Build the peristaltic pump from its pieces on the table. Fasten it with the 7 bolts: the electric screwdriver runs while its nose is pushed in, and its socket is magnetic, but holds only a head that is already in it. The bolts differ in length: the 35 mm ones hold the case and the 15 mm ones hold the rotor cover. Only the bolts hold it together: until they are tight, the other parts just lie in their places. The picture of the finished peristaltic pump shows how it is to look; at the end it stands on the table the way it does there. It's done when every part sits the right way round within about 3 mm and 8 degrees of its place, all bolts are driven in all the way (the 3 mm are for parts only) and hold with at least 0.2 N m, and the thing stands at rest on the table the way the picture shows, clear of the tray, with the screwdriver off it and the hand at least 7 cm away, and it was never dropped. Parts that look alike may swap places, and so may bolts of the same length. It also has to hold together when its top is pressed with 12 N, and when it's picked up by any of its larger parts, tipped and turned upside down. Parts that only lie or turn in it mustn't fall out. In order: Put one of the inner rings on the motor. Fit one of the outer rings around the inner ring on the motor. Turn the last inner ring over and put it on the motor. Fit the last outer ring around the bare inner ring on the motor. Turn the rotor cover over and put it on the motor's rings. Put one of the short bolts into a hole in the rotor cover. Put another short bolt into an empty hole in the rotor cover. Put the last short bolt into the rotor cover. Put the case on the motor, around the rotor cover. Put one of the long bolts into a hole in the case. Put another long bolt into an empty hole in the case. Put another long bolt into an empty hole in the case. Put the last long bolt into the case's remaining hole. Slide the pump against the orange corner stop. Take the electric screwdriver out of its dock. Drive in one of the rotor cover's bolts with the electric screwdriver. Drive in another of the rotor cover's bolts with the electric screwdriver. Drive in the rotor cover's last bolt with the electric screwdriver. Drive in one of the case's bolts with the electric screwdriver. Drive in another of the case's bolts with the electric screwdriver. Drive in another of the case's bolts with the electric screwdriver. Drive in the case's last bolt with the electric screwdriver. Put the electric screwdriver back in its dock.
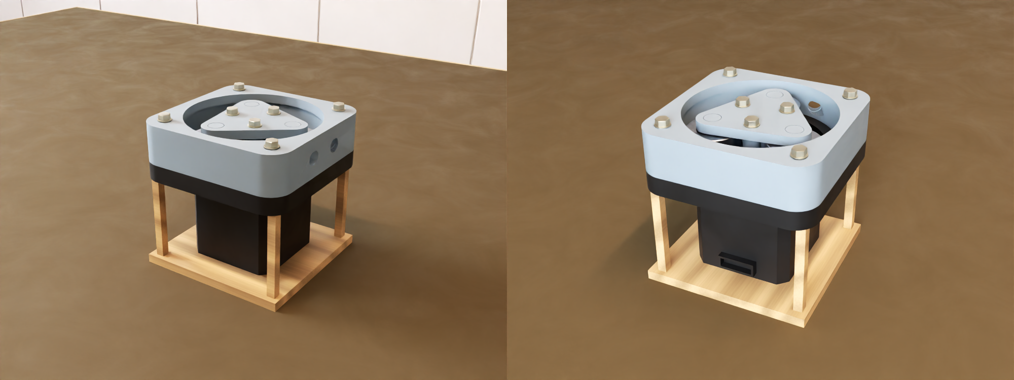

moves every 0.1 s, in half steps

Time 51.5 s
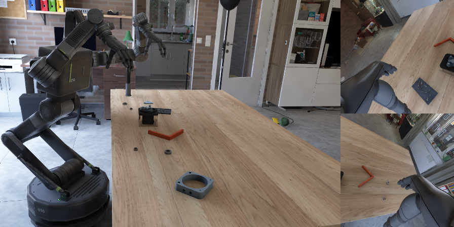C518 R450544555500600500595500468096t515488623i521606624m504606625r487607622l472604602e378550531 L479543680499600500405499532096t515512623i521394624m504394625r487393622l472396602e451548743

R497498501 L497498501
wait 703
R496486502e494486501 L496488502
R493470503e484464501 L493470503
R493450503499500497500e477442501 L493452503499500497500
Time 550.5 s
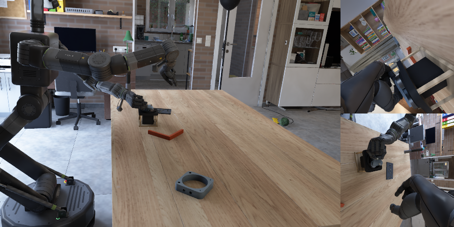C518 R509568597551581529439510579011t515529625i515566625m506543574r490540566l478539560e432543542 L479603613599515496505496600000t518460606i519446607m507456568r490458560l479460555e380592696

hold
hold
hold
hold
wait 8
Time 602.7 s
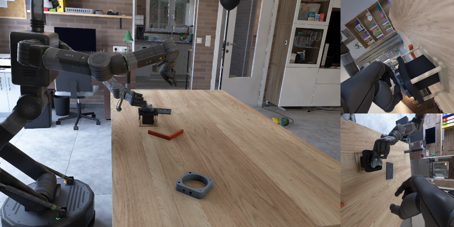C518 R509568597551581529439510579011t515529625i515566625m506543574r490540566l479539560e432543542 L477603619599516495504506600000t518461606i519445607m506457568r490458560l479459554e386577707

hold
hold
hold
hold
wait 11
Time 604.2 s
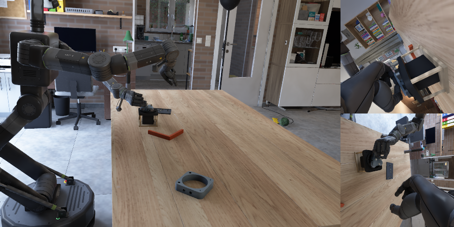C518 R509568597551581529439510579011t515529625i515566625m506543574r490540566l479539560e432543542 L477603619599516495504506600000t518461606i519445607m506457568r490458560l479459554e386577707

hold
hold
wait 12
Lt500503500i500497500
Lt500507501i499493500m500500502r500501502l500501502
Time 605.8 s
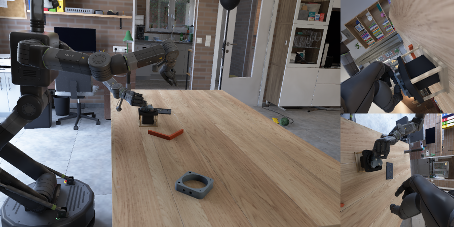C518 R509568597551581529439510579011t515529625i515566625m506543574r490540566l479539560e432543542 L477603619599516495504506600000t518463606i519444607m506457568r490458560l479460554e386577707

Lm500500504r500501504l500501503
Li499496501m500500505r500501504l500501504
Lm500500504r500500503
Lr500500502
Ll500500501
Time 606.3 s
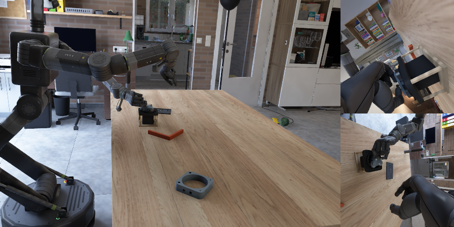C518 R509568597551581529439510579011t515529625i515566625m506543574r490540566l479539560e432543542 L477603619599516495504506600005t518468607i518438608m506457573r490460566l479461559e386577707

Lm500500501
L496496499
L493494500
L489490502
L486482503
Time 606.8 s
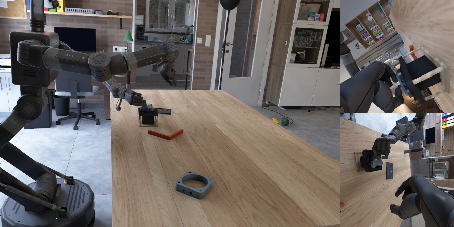C518 R509568597551581529439510579011t515529625i515566625m506543574r490540566l479539560e432543542 L476602619599515495504506600006t518468607i518438608m506457574r490460566l478461559e386576708

L485474504
L482470509498496503500
L480466518494492505500
L477464526490490510500
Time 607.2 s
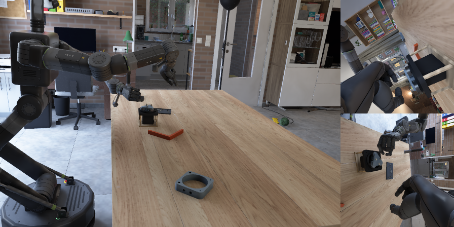C518 R509568597551581529439510579011t515529625i515566625m506543574r490540566l479539560e432543542 L472597622598518498500509600006t518468607i518438608m506457574r490460566l478461559e387570712

L477462537487486515500
L476464545485482519500
L478468553482478522500e491456535
L476472556481476524500
